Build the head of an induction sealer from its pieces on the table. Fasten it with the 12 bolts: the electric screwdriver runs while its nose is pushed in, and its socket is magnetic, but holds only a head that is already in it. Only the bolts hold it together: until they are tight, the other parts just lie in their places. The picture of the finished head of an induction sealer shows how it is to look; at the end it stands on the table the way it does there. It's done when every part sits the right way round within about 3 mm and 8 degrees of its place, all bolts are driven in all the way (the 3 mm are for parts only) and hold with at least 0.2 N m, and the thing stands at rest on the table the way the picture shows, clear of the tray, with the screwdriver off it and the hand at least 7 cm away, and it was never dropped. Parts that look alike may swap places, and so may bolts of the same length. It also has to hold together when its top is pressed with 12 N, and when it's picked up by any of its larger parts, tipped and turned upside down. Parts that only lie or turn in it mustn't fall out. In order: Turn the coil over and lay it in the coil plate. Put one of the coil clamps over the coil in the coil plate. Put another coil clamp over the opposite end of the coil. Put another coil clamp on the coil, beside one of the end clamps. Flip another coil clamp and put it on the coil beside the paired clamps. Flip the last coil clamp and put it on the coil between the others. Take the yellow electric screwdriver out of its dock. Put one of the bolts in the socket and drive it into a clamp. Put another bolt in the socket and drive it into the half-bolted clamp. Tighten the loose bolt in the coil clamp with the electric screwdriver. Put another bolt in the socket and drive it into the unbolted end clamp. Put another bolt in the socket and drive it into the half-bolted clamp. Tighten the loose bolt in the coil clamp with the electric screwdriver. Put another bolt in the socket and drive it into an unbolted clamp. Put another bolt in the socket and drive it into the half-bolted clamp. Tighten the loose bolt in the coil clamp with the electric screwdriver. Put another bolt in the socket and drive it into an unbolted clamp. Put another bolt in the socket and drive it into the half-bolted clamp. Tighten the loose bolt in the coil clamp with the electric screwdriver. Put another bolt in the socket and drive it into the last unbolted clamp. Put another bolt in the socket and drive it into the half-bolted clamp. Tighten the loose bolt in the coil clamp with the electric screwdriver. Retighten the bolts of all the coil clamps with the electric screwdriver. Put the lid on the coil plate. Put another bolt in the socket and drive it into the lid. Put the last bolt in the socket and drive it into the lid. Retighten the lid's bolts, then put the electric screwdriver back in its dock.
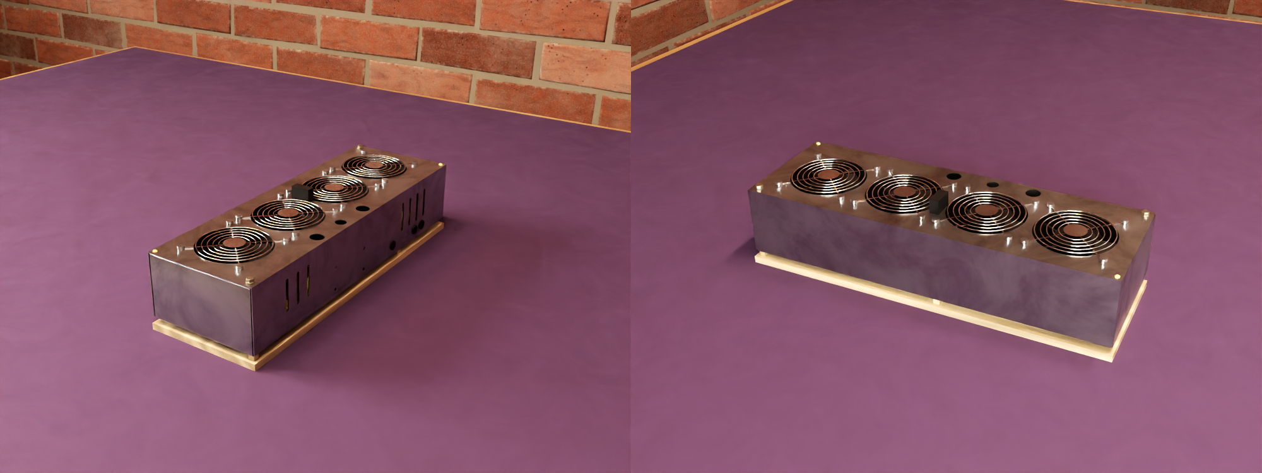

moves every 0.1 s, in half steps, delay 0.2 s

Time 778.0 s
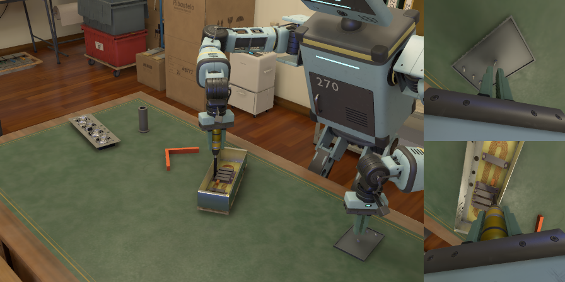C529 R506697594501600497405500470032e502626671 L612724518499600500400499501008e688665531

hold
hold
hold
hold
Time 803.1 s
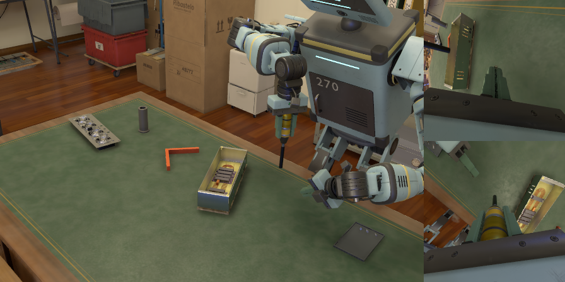C529 R557667563501600497405500470032e527610636 L572710552452555569566574487002e671684541

L461482531563466461500
L461482531563470459500
L464482529563474459500
L468484526559478460500e479508510
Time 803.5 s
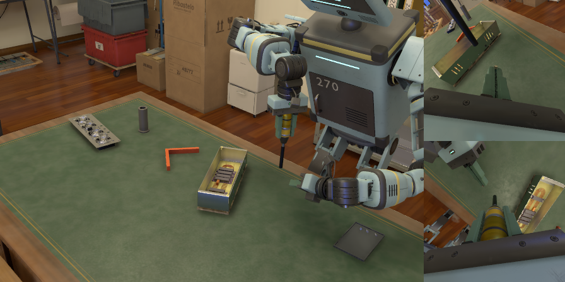C529 R557667563501600497405500470032e527610636 L564706558447535577582545536002e665688545

L472486522551484466500
L481490517538490477500
L487496511523494486500
L494498504511496493500
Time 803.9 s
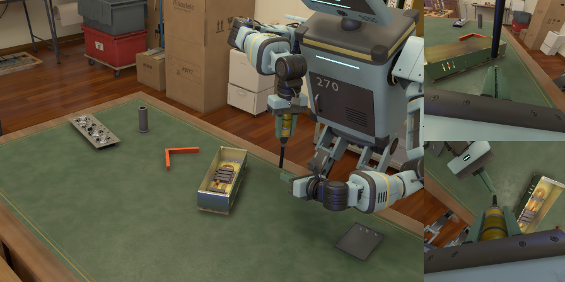C529 R557667563501600497405500470032e527610636 L558703563444520581583506556002e661689547

L498498502
hold
L500500500500500500500
hold
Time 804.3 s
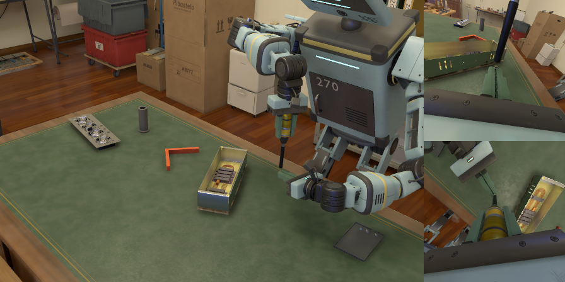C529 R557667563501600497405500470032e527610636 L557702564443518580582501558002e660690548

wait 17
R502502500
R502506500
R502510500
R502508500
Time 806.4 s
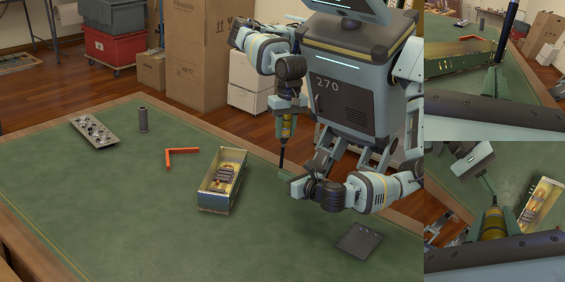C529 R558668563501600497405500470032e527610636 L557702564443517581582501557002e660690548

R502506498
R502504496
hold
R500502502
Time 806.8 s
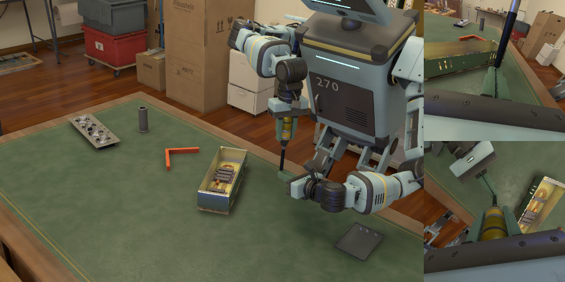C529 R558670563501600497405500470032e527611636 L557702564443518580582501557002e660690548

R500500506
R496500506
R494500502
R496500496
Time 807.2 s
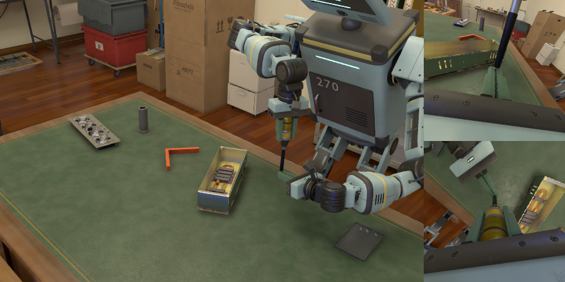C529 R558670564501600496405500470032e527611636 L557703564443518580582501557002e660690548

hold
R504500496
R506502500
R502504502
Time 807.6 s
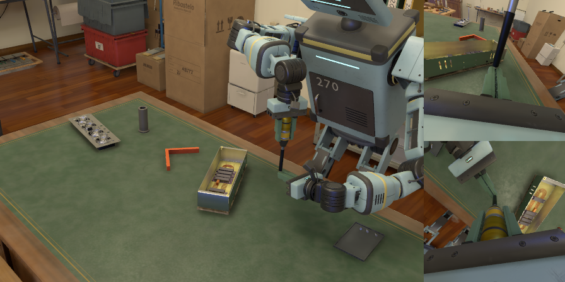C529 R557670563501600497405500470032e527611635 L557703564443518580582501557002e660690548

R500508504
R498510502
R500510500 L500496500502500500500
R500510498
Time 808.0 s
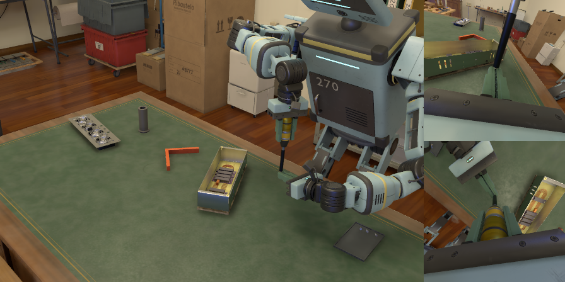C529 R558671563501600496405500470032e527611636 L557703564443518580582501557002e660690548

hold
hold
R500504500
R500500500
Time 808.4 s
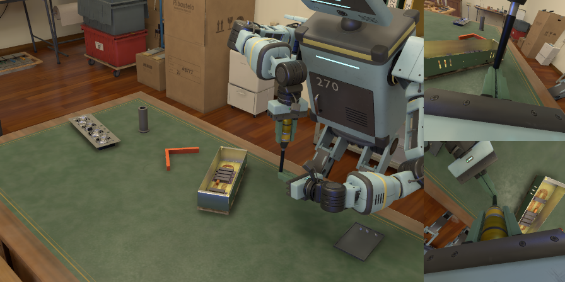C529 R558671563501600497405500470032e527612635 L557703564444518580582500557001e660690548

R500496500
R500496500
R500498500
hold
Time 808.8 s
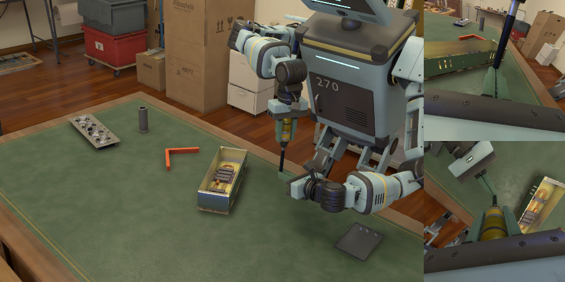C529 R558671563501600497405500470032e527611635 L557702564443518581582500557001e660690548

hold
hold
hold
hold
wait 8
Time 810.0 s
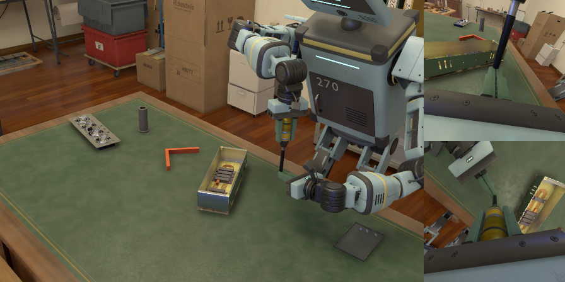C529 R558671563501600497405500470032e527611635 L557702564443517581582500557001e660690548

L500500500500500500514
L500500500500500500511
hold
hold
hold
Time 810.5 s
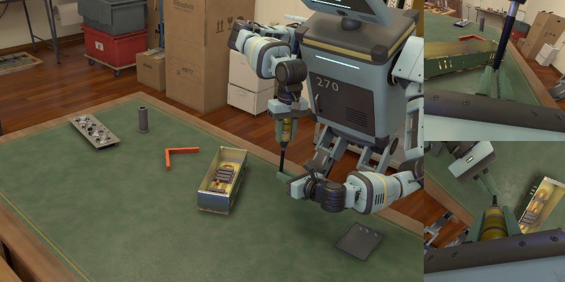C529 R558671563501600497405500470032e527611635 L557702564443517581582500557012e660690548

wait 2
R502492500
R502486500
R500480500
R500478500
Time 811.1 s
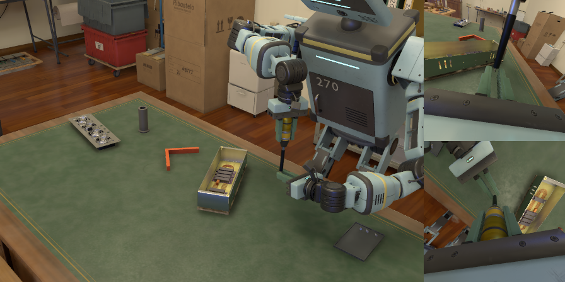C529 R558670563501600497405500470032e527611635 L557702564443517581582500557012e660690548

R500484500
hold
hold
hold
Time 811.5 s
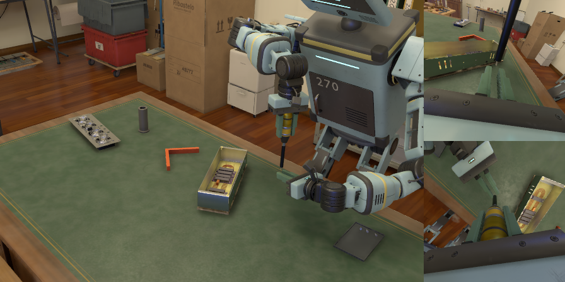C529 R558667563501600497405500470032e528609636 L557702564443517581582500557012e660690548

hold
hold
hold
hold
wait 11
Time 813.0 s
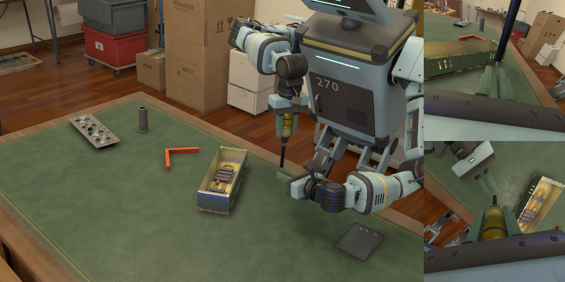C529 R558667563501600497405500470032e528610636 L557702564443517581582500557012e660690548

hold
hold
hold
hold
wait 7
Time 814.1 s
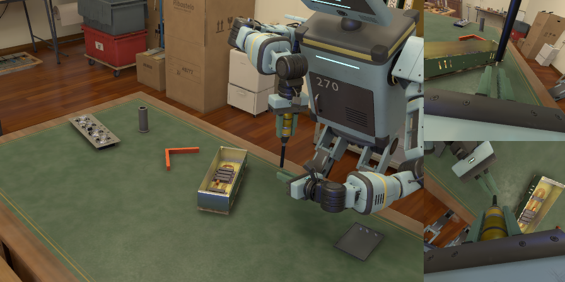C529 R558667563501600497405500470032e528610636 L557702564443517581582500557012e660690548

hold
hold
hold
hold
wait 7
